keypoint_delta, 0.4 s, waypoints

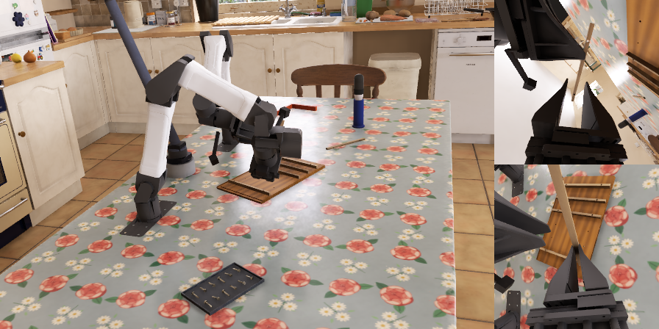R 35 514 1296, 7 71 70, 95 18 -27, 8. L 4 480 1333, 94 19 -28, 11 62 78, 30. Camera 1389, -3 38 92, 100 7 0

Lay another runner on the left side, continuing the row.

R500500500504501499496499501 L502502500500495495501503505
